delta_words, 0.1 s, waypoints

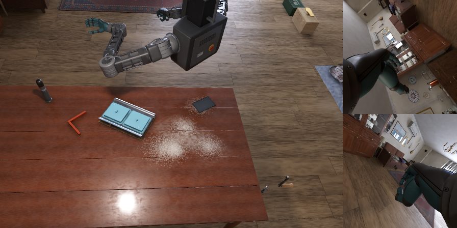R -1 1270 1961, -29 91 31, -62 -42 66, 3, tips 17 34 106, 18 60 108, 6 43 74, -10 40 66. L -469 1068 1475, -93 3 -36, 36 -2 -93, 74, tips 14 -2 125, 21 -92 125, 4 -91 125, -13 -92 122. Base. Camera 1419, 6 80 59, 100 -8 0

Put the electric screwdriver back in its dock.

R right 0 close 1t500501500i500499500m500500500r500500500 L right 23 up 18 away 11 tipaway 1 cw 2 tipleft 1 close 1t500500500i500500500m500500500r500500500 B500500500
